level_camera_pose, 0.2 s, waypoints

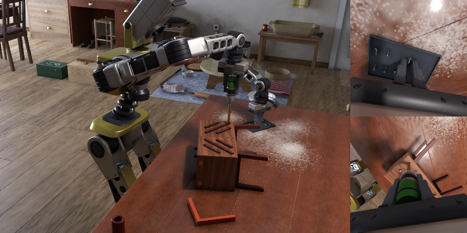R 240 584 1557, 1 100 0, 86 -1 -50, 37. L 430 868 1840, -1 100 0, -83 0 -56, 12. Base. Camera 885, 1 41 91, 100 -2 0
R560646639501600500586499450037 L608717710499600500417500444012 B500500500

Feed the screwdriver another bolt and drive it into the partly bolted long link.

R560647639500600500586500450000 L608717710500600499417500444000
